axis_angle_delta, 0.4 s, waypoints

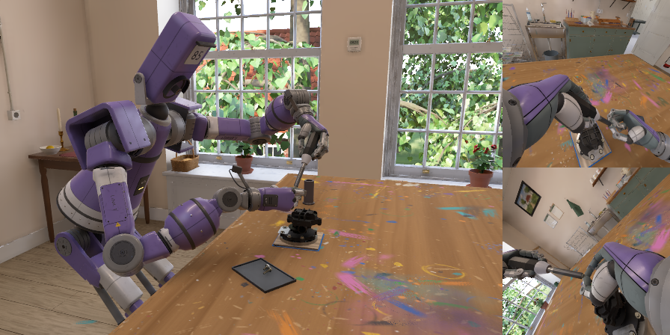R 550 34 926, 26 96 -10, 97 -26 1, 0, tips 18 40 106, 19 54 107, 7 45 63, -10 44 55. L 567 106 1022, -15 -60 -78, -99 12 10, 21, tips 14 -29 124, 23 -66 125, 6 -63 124, -10 -43 56. Base. Camera 816 -1068 1256, -34 91 -22, 94 34 -1

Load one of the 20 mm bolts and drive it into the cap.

right position: 0.0 0.1 0.1; rotation: 0.04 -0.83 0.55 0.1; thumb: 0.1 0.5 -0.2; index: 0.1 -0.5 -0.3; middle: 0.0 0.0 0.0; ring: 0.0 -0.1 0.0
left position: -0.5 -1.8 1.3; rotation: 0.93 -0.36 -0.13 11.1; gripper: 0.6; thumb: 0.5 -3.4 -1.5; index: -0.2 1.8 -0.6; middle: -0.1 1.6 -0.8; ring: 0.0 0.0 0.0
base: 0.0 0.0 0.0
